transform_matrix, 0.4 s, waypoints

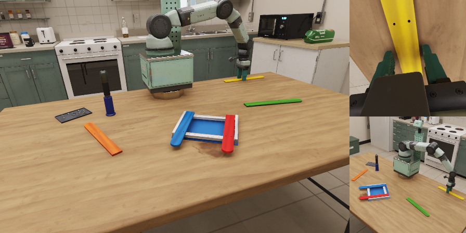R -65 561 16, 0 0 -100, 100 -6 0, 50. Camera 1168 -337 431, -86 28 -43, 32 95 -4
matrix: 0.060 0.998 0.002 -0.065 0.998 -0.060 -0.002 0.561 -0.001 0.002 -1.000 0.016; gripper: 0.050

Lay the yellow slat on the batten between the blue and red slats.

matrix: 0.060 0.998 0.002 -0.065 0.998 -0.060 -0.002 0.561 -0.002 0.002 -1.000 0.015; gripper: 0.006
